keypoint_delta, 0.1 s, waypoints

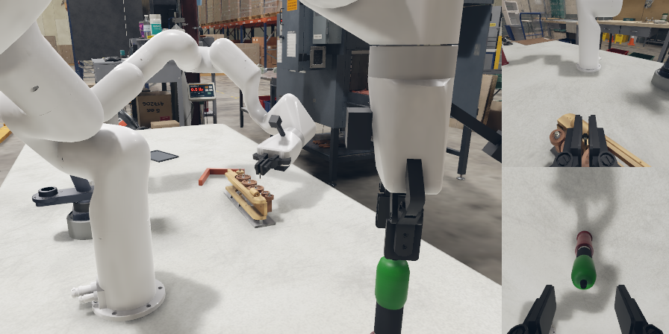R 148 184 400, 0 100 0, -16 0 -99, 62. L 29 312 1047, -50 20 -84, -86 -1 51, 6. Camera 1201, 0 29 96, 100 1 0

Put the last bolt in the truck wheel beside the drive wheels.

R500500500500500500500500500 L507504487506504497499504502
